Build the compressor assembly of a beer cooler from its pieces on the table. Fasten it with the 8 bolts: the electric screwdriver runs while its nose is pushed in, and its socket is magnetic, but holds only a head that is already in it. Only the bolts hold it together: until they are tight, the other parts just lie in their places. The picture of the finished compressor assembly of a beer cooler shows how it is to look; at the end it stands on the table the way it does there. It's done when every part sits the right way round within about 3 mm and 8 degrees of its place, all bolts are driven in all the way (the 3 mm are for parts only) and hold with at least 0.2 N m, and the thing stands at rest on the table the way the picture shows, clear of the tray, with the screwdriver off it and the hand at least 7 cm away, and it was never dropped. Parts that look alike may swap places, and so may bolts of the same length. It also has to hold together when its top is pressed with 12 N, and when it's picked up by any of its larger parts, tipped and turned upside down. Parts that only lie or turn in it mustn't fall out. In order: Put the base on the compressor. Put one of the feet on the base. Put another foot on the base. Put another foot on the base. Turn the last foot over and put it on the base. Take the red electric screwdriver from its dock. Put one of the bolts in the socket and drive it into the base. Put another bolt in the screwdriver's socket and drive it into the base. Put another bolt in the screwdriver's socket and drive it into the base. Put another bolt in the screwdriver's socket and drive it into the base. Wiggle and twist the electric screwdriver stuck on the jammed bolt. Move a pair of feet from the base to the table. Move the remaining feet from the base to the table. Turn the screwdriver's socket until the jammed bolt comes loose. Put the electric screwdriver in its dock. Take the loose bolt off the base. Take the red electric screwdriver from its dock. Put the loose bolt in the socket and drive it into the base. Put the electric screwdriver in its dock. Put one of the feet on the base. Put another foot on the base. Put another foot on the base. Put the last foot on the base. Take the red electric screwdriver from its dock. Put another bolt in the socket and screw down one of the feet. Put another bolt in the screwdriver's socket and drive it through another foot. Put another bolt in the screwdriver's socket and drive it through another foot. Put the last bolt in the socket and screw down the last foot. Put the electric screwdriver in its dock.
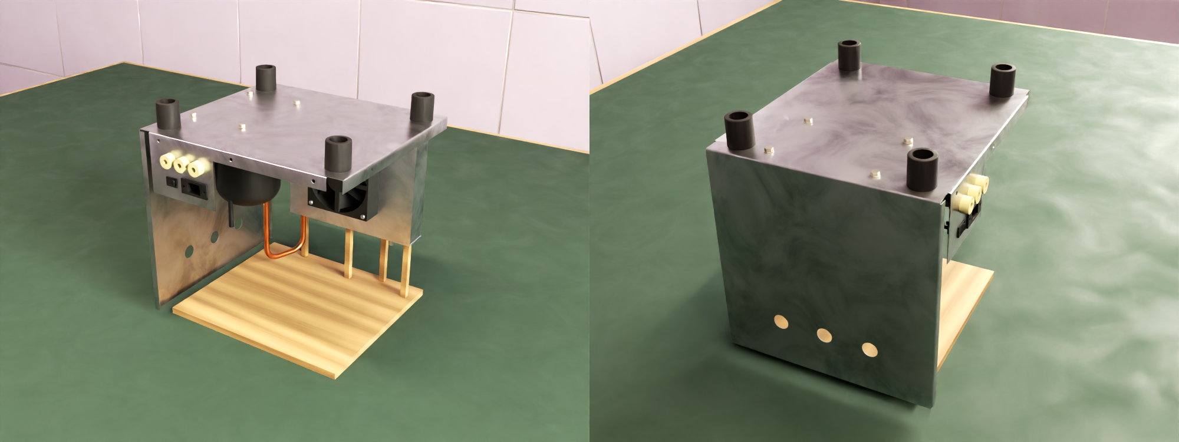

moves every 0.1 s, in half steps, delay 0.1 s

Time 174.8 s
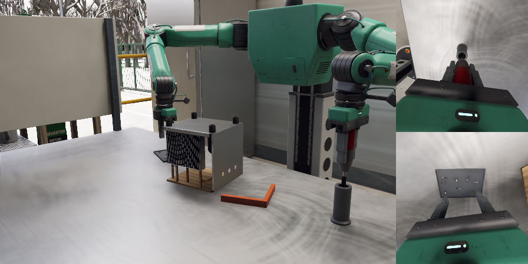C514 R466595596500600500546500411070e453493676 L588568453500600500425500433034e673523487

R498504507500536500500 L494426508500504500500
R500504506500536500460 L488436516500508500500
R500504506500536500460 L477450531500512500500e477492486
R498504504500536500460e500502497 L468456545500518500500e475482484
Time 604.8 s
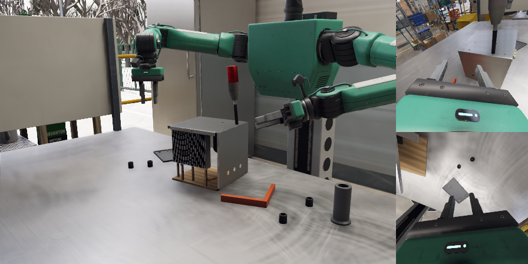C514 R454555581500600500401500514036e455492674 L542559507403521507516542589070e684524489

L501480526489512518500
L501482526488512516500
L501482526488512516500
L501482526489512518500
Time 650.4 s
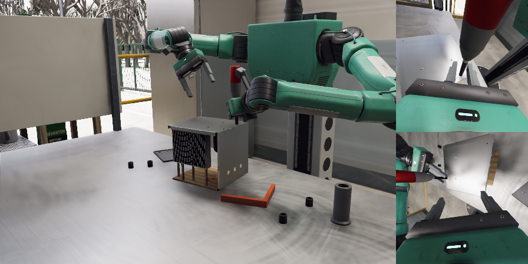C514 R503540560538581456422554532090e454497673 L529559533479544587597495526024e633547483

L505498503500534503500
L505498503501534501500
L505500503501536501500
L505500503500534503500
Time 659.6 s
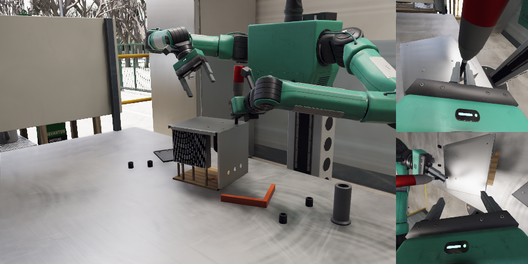C514 R503540560538581456422554532090e454497673 L529560534462544581591504541010e642547483

L495500494497464500500
L496500493497462500500
L496500493499462499500
L496500493499464499500
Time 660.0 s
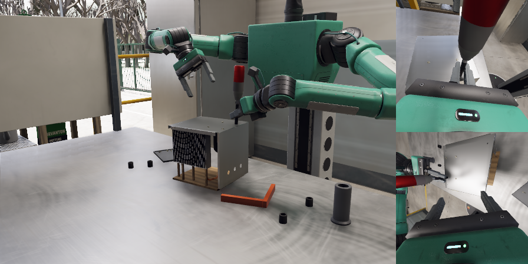C514 R503540560538581456422554532090e454497673 L528560533441544568577504564010e652545483

L499500493499464499500
L499500493499464499500
L499500493499466499500
L500500494499480499500
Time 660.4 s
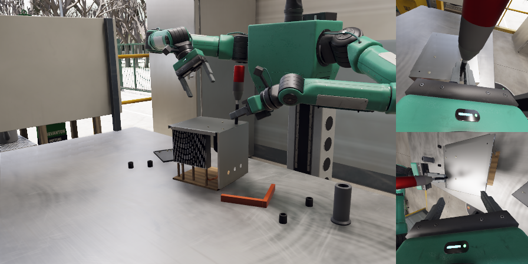C514 R503540560538581456422554532090e454497673 L527560532426544551558504581010e658540483

hold
L502500496499498499500
hold
hold
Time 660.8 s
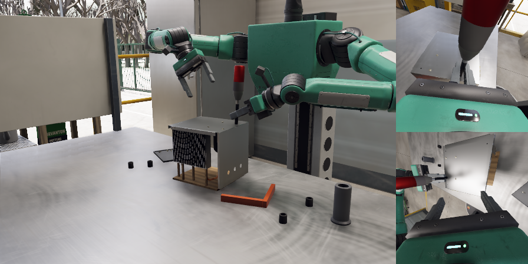C514 R503540560538581456422554532090e454497673 L527560532424544549556504583010e659540483

hold
hold
hold
hold
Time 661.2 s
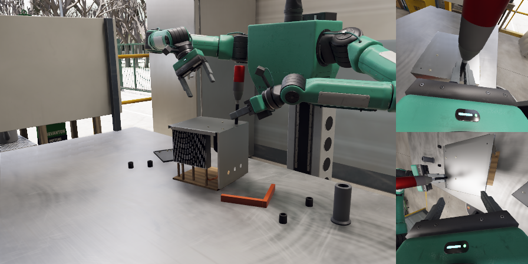C514 R503540560538581456422554532090e454497673 L527560532425544549556503583010e659540483

hold
hold
hold
hold
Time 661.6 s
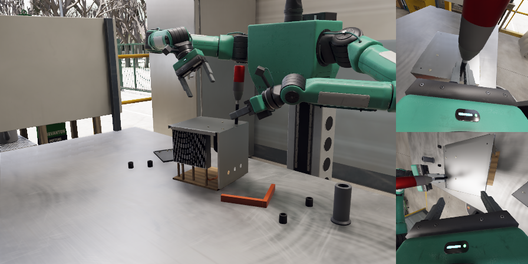C514 R503540560538581456422554532090e454497673 L527560532424544549556504583010e659540483

hold
hold
hold
hold
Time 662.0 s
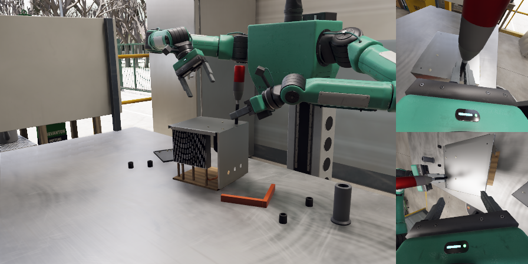C514 R503540560538581456422554532090e454497673 L527560532425544549556504583010e659540483

hold
hold
hold
hold
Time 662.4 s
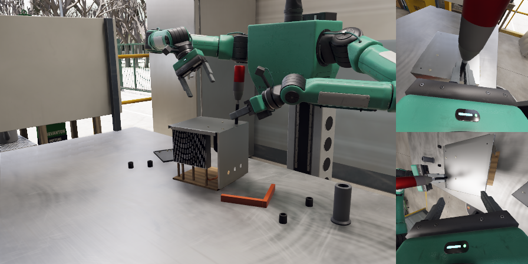C514 R503540560538581456422554532090e454497673 L527560532425544549556503583010e659540483

L503498497497500500515
L501498499499498501514
L501498499500498500500
hold
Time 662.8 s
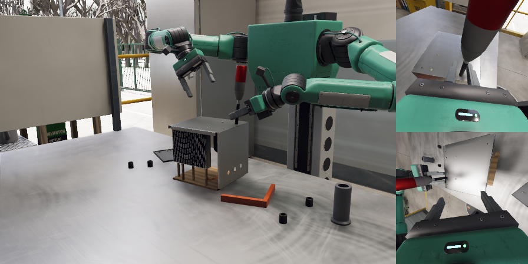C514 R503540560538581456422554532090e454497673 L527560532424544548555504583024e659540483

L501498501499502499500
L503500503497514500500
L504500504497528500500
L505500506497536500500
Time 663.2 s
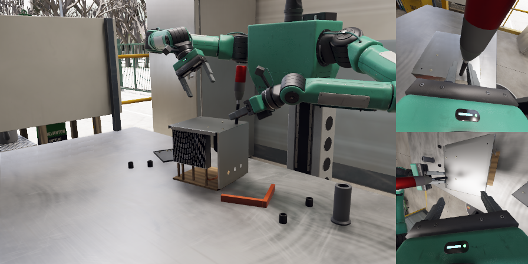C514 R503540560538581456422554532090e454497673 L528560532432545558566505575024e657541483

L504498504497536500500
L504498507497536500500
L503496506497536500500
L505498506497536500500
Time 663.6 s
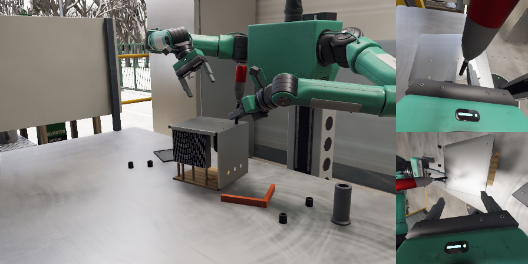C514 R503540560538581456422554532090e454497673 L528560533447546571582506557024e649544483

L505500506497536500500
L504498504497536500500
L505498503497534500500
L505498503497536500500
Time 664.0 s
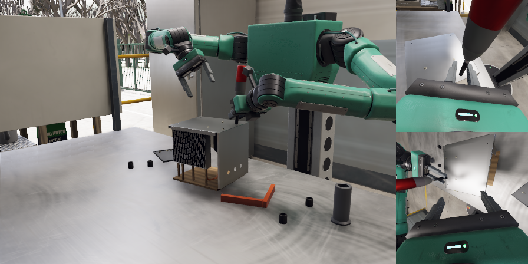C514 R503540560538581456422554532090e454497673 L529560533468548582594507533024e639546483

L505498503497536500500
L504500504496536498500
L505498503496536498500
L505498503497536500500
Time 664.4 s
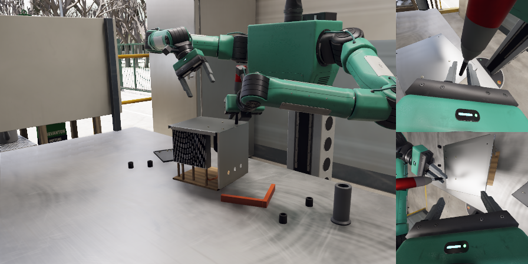C514 R503540560538581456422554532090e454497673 L530560534491549586600507506024e627545483

L506500500497534500500
L504500502497522500500
hold
hold
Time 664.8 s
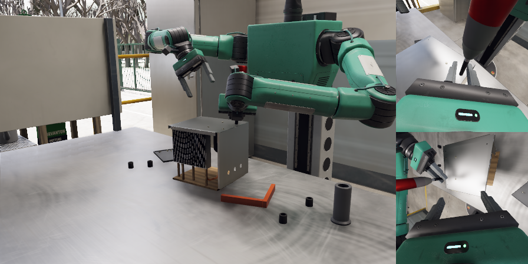C514 R503541560538581456422554532090e454497673 L530560534506551586599507489024e620545483

L503498500500500500476
hold
hold
hold
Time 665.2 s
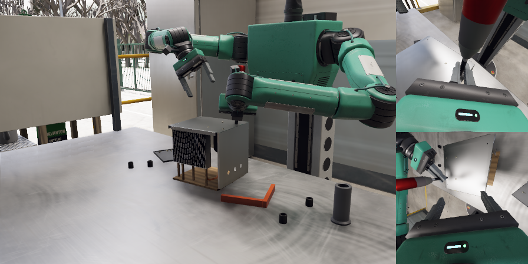C514 R503540560538581456422554532090e454497673 L531560534506551586599507489010e620545483

hold
hold
L500498503500498500500
L497498503500486500500
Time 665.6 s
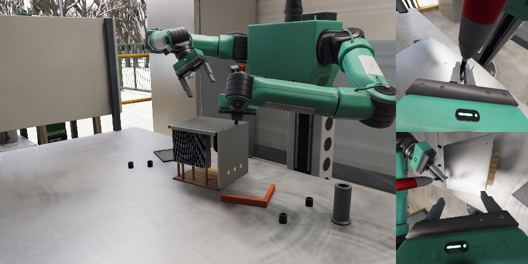C514 R503540560538581456422554532090e454497673 L531560534506551586599506489010e620545483

L497498503500472500500
L497498503500464503500
L496498501501464501500
L496498501500464500500
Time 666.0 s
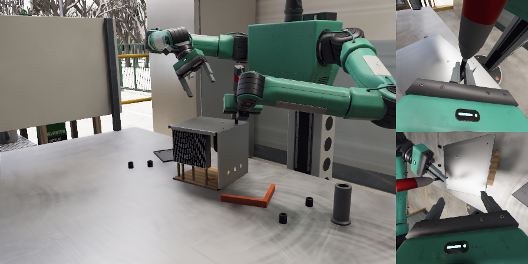C514 R503540560538581456422554532090e454497673 L530560534485551585599507513010e630545482

L496498501500464500500
L496498501500464500500
L496498501501464501500
L496500501499464501500
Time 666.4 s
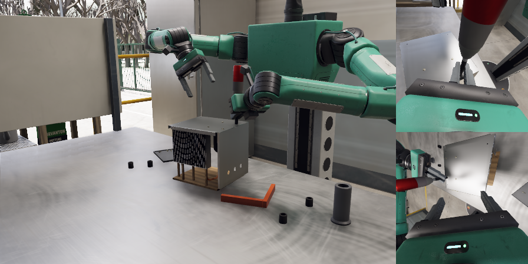C514 R503540560538581456422554532090e454497673 L529560533460551576590507542010e641544482

L494500500500464500500
L494500500500464500500
L494500500500464500500
L494500500500466500500
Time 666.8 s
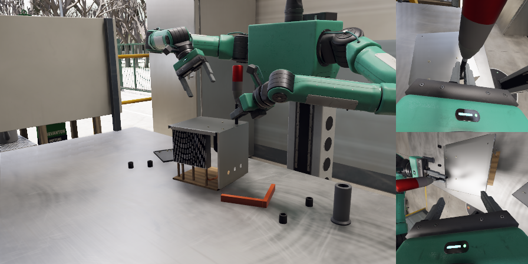C514 R504540560538581456422554532090e454497673 L528560533443551565577507563010e651541482

L496498498500466500500
L496498498500464500500
L496498498500466500500
L497498500500478500500
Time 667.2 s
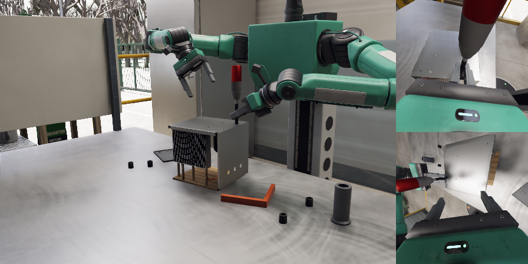C514 R503540560538581456422554532090e454497673 L528560532428551548559507581010e656538482

hold
hold
hold
hold
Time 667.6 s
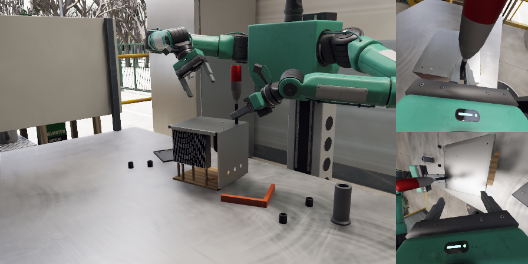C514 R503540560538581456422554532090e454497673 L528560532427551545556506583010e657538482

hold
hold
hold
hold
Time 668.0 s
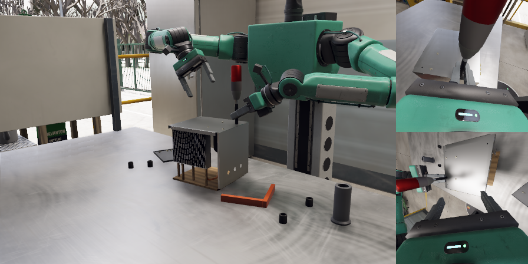C514 R503540560538581456422554532090e454497673 L528560532427551545556507583010e657537482

hold
hold
hold
hold
